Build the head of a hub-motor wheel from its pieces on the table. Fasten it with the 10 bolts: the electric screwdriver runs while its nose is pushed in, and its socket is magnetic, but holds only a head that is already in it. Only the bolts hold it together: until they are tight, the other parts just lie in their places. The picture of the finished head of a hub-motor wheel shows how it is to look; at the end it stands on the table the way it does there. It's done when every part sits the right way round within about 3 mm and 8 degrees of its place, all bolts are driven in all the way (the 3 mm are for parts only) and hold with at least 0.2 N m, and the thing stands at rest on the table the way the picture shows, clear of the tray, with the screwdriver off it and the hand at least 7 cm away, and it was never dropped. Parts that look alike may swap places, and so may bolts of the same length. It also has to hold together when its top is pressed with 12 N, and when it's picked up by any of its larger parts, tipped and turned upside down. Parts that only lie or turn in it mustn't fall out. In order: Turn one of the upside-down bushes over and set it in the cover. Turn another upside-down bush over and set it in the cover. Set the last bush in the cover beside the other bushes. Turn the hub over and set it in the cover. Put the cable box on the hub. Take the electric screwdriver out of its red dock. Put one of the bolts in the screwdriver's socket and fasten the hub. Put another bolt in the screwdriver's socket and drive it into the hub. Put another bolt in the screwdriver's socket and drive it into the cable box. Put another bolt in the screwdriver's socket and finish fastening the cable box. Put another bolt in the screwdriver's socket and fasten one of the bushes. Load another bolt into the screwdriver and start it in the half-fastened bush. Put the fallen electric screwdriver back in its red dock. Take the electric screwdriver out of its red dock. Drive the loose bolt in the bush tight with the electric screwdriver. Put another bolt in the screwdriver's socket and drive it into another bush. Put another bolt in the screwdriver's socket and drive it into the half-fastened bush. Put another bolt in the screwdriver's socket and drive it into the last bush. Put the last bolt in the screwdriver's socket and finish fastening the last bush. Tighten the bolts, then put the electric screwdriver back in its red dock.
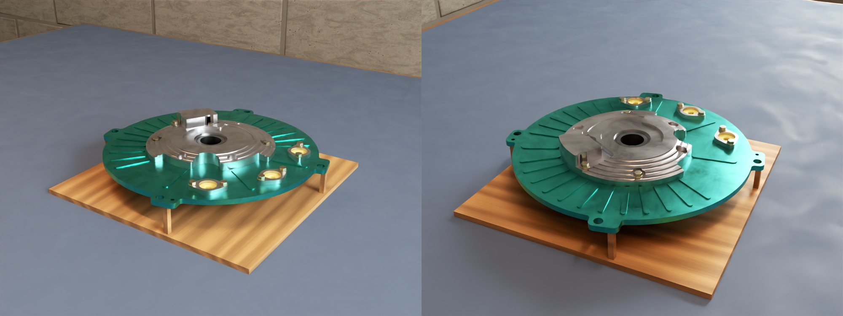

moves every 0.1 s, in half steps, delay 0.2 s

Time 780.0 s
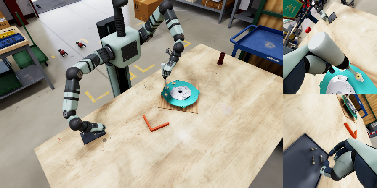C546 R414743400499600500591501540007t514525591i515554592m506536562r492534555e390657445 L529704486497600502564501576000t515450598i520448604m504470600r492464547e531616557

Lt502487491i497512495m500503497
L501502503m500501497
L501504504m500501498
L499504504
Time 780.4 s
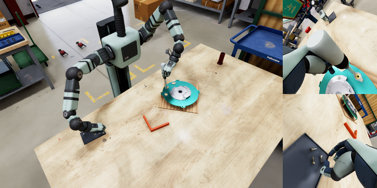C546 R414743400499600500591501540007t514525591i515554592m506536562r492534555e390657445 L528705486497600502564501576000t514450598i520448604m504471599r492464547e531616556

L499498502
L501496503
hold
hold
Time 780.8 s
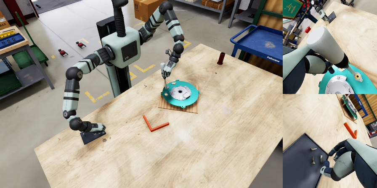C546 R414743400499600500591501541007t514525591i515554592m506536562r492534555e390657445 L528706486497600502564501576000t514450598i519448604m504470598r492464547e531616556

hold
hold
L499498502t502490494i499511496m500499500
L499492502t500508502i500501499m501485505r500501503
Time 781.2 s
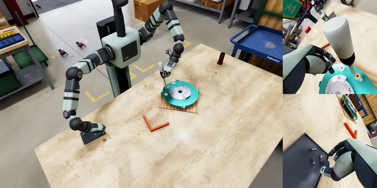C546 R414743400499600500591501540007t514525591i515554592m506536562r492534555e390657445 L529706486497600502564501576000t514450598i519448604m504470598r492464547e531616556

L499486502t499527507i500487501m501471507r500502506
L501486504t498540507i501484501m501463506r500501505
L501490504t498534505i500485501r500501505
L501494503t499521500i500492500m500485500r500500504
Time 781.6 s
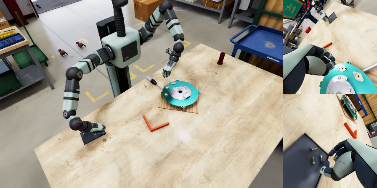C546 R414743400499600500591501540007t514525591i515554592m506536562r492534555e390657445 L528704486497600502565501576004t514463602i520441605m505451604r492466551e531616557

hold
Lr500500501
Lt500502500
hold
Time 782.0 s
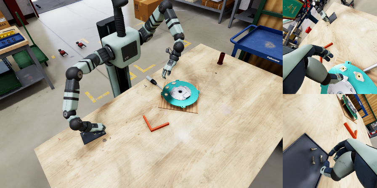C546 R414743400499600500591501540007t514525591i515554592m506536562r492534555e390657445 L529703486497600502564501576048t513490604i520430605m505430605r492466556e531615558

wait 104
R501490503
R499480502
R499460502
R501438503
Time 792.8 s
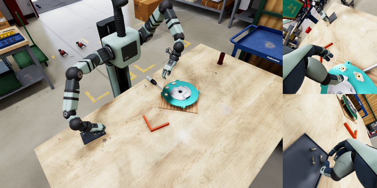C546 R414742400499600500591501540007t514525591i515554592m506536562r492534555e390656445 L529703486497600502564501576050t513492604i520430605m505430605r492466555e531615558

R503420503
R503410505
R500402506
R496398507
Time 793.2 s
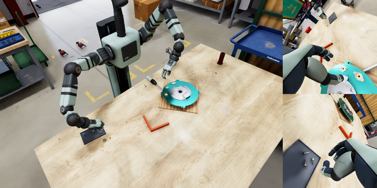C546 R415728400499600500591501540007t514525591i515554592m506536562r492534555e389646449 L529703486497600502564501576050t513492604i520430605m505430605r492466555e531615558

R494406504
R499422502
R502444501
R501462503
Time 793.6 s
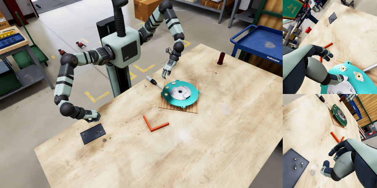C546 R414709400499600499591501540007t514525591i515554592m506536562r492534555e386639453 L529703486497600502564501576050t513492604i520430605m505430605r492466555e531615558

R501480503
hold
R499498504
hold
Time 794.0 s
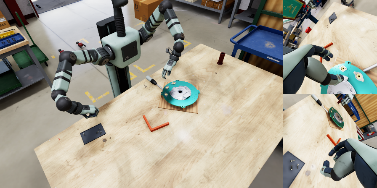C546 R414700400499600500591501540007t514525591i515554592m506536562r492534555e385637455 L529703486497600502564501576050t513492604i520430605m505430605r492466555e531615557

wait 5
Li500499500
Lt500504501i499495501m500497501r500501503
Lt500510501i499488501m499491501r500501518
Lt500515500i498487500m499485501r498481540
Lt500514498i498490498m498485499r497451542
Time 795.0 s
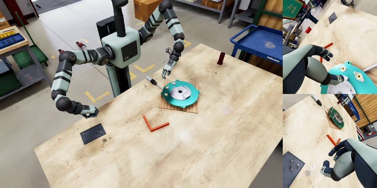C546 R414700400499600500591501540007t514525591i515554592m506536562r492534555e385637455 L529703486497600502564501576059t513496605i519423606m505426606r492468561e531615557

Li499493498m499490499r498449526
Lr500463507
Lm500498500r501483499
hold
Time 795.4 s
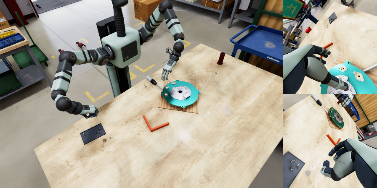C546 R414700400499600500591501540007t514525591i515554592m506536562r492534555e385637455 L529703486497600502564501576080t513510603i518411604m503411605r489418603e531615557

hold
hold
B499497500
B497489500
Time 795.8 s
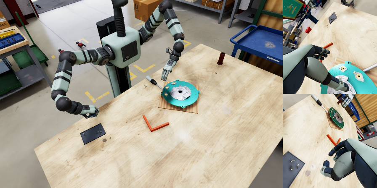C546 R414700400499600500591501540007t514525591i515554592m506536562r492534555e385637455 L529703486497600502564501576080t513510603i518411604m503410605r490411603e531615557

B493479500
B490469499
B488460499
B486453499
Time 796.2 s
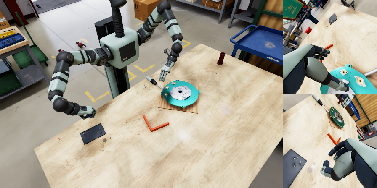C546 R409700398499600500591501540007t514525591i515554592m506536562r492534555e380637453 L523703484496600502564501576080t513510603i518411604m503410605r490411603e526615556

B484449500
B482445500
B482443499
B482442499
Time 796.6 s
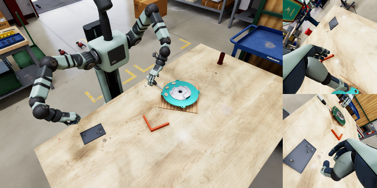C546 R387700388499600500592501540007t514525591i515554592m506536562r492534555e361637445 L502703474497600502565501576080t513510603i518411604m503410605r490411603e507615547

B482444499
B483447499
B485451499
B487458500
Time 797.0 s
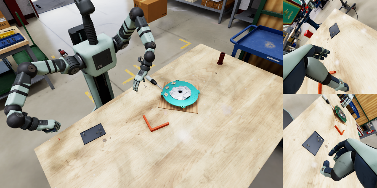C546 R362700377499600500592501540007t514525591i515554592m506536562r492534555e336637435 L477703463497600502565500576080t513510603i518411604m503410605r490411603e483615536

B490466500
B492475500
B495485500
B498495501
